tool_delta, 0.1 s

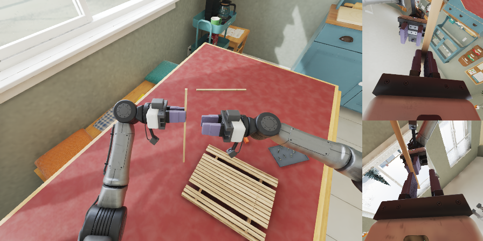R 75 395 270, -100 0 4, -4 -32 -95, 30. L 3 394 309, 100 0 -4, 4 32 95, 11. Base. Head -20 54. Camera 680, 0 81 59, 100 0 0

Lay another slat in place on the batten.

R500500500 L500500500500500500489 B497497492
